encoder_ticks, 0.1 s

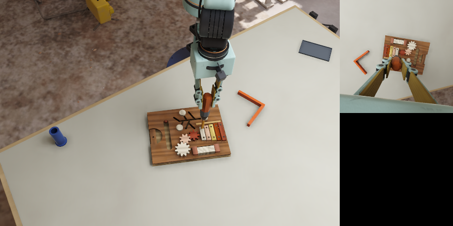R joints 40 48 105 1 25 -17, 633 -499 227, 5 -2 -100, -41 -91 0, 33. Torso joints 295. Base. Camera 1098 -937 1103, -47 29 -83, 54 84 -1
2501,2595,3241,2063,2328,1850,33,295,0,0,2048

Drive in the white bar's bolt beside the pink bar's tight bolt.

2503,2595,3239,2067,2334,1806,0,295,0,0,2048
